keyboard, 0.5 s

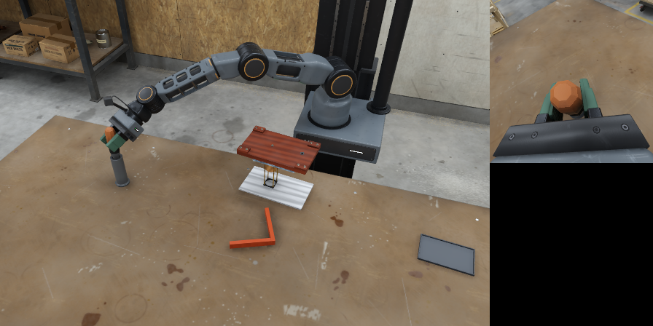R -421 806 1042, -66 48 -58, -66 0 75, 29. Base. Camera 979, 0 65 76, 100 0 0

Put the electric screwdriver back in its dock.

> f6 z23
